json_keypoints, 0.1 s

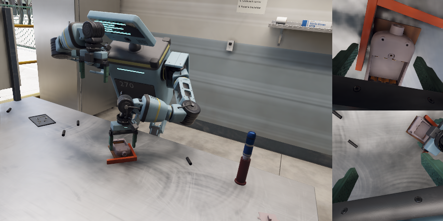R 498 -22 327, 0 0 -100, 0 100 0, 110. L 532 152 38, 2 -2 -100, 71 -70 2, 97. Base. Camera 1428 613 603, -90 -27 -35, -32 94 10
{"right": {"points": [497.6, -22.5, 447.1, 497.8, -87.4, 327.1, 497.6, 42.6, 327.2]}, "left": {"points": [529.9, 154.5, 157.5, 573.3, 111.1, 39.0, 490.2, 193.3, 36.1]}, "base": [0.0, 0.0, 0.000]}

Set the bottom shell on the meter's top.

{"left": {"points": [519.8, 150.3, 158.4, 566.1, 104.5, 39.3, 475.9, 193.8, 37.6]}, "base": [-0.1, -0.2, 0.000]}
